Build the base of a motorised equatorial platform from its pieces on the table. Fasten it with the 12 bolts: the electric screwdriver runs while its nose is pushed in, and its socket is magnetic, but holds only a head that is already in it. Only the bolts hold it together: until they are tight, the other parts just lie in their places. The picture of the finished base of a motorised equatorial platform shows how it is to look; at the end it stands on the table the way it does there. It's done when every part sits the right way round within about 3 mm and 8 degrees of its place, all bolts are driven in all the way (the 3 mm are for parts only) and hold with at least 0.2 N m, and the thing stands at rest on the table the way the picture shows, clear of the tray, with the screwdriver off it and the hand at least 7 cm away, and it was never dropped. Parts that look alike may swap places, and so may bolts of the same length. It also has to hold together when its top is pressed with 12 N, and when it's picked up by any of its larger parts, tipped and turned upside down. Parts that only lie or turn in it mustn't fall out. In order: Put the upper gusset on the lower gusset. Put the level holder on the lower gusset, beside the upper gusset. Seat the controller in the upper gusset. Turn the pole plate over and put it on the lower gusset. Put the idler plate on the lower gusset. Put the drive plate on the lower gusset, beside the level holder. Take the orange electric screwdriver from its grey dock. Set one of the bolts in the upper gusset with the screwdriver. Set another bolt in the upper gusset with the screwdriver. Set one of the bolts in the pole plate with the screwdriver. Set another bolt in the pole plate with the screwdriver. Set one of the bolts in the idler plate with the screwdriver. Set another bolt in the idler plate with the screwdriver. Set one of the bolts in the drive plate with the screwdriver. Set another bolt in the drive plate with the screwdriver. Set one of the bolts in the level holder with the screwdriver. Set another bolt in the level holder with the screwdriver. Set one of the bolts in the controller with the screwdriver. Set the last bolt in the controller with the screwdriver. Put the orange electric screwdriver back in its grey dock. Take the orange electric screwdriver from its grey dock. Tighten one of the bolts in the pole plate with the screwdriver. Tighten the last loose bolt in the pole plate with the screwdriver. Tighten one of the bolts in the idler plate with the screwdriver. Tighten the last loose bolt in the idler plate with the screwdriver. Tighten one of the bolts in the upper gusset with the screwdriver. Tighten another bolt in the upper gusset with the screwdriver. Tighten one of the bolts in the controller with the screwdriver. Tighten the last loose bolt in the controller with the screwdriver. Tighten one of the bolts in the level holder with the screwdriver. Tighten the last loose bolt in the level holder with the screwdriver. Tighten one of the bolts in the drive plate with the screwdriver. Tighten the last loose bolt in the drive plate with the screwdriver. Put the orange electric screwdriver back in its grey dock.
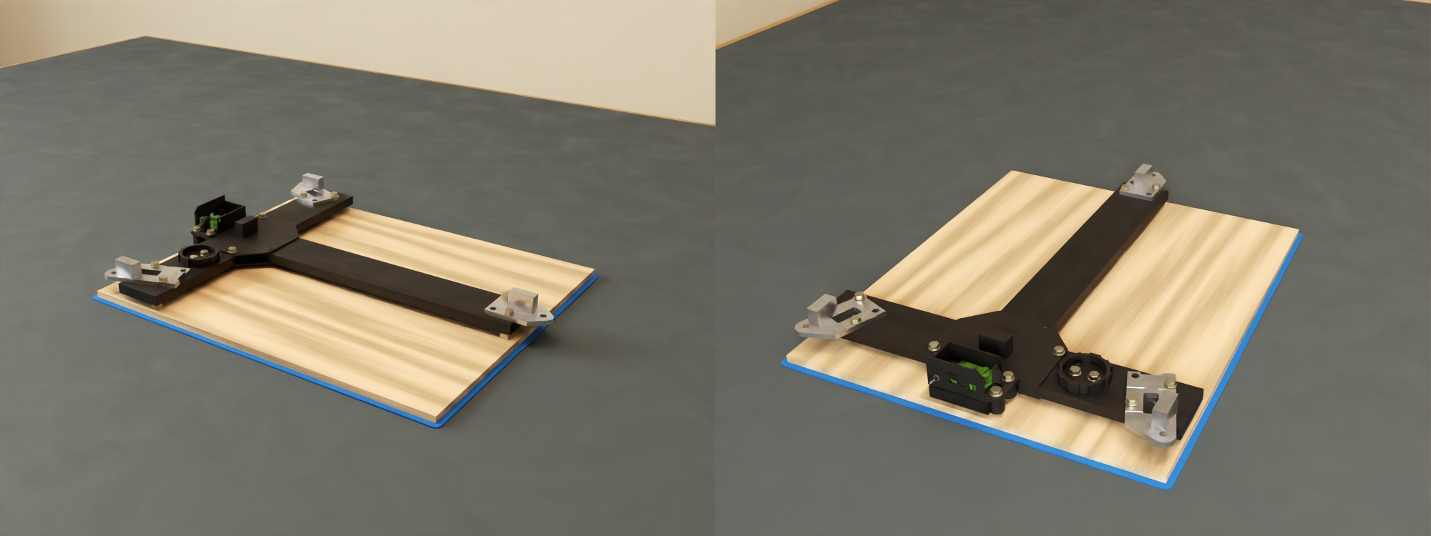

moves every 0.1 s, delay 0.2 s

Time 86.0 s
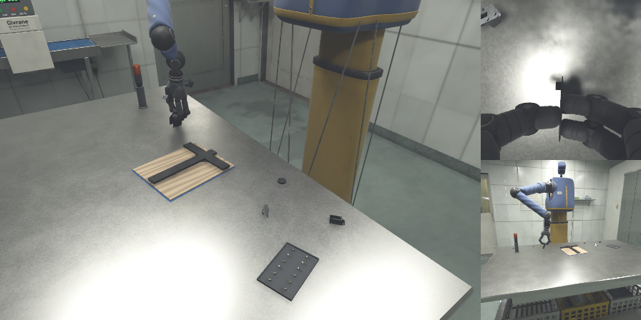C533 R429651578490599514561517423000t500490657i515509659m485509659e409501649

R501495501491500493500
R501496501488500491500i500495498
R500498501487500490500
R499498501487500490500e513495541
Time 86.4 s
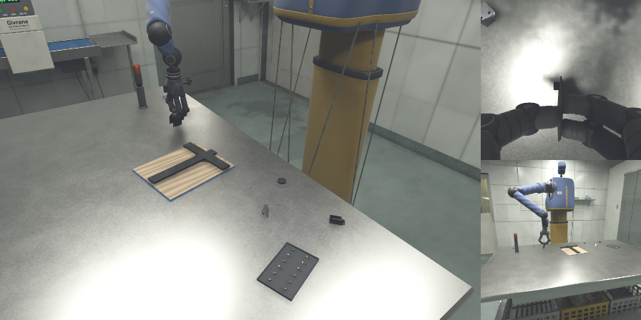C533 R430650578499600502562502421000t500490657i515509659m485509659e412499663

R499499500488500491500t500505497
R500501500491500493500
R500502500495500496500
R501501500
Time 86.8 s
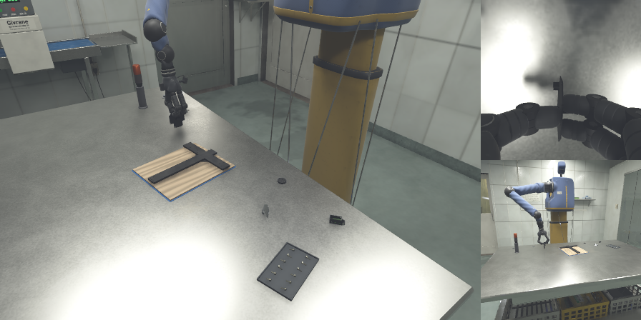C533 R429650578512598486561481423000t500490657i515509659m485509659e416498676

R501501500499500500500t500502499i500498499m500498499
Rt500499500i500501500m500501500
R500501502t500498500i500502500m500502500
R498502505t500499500i500501500m500500499
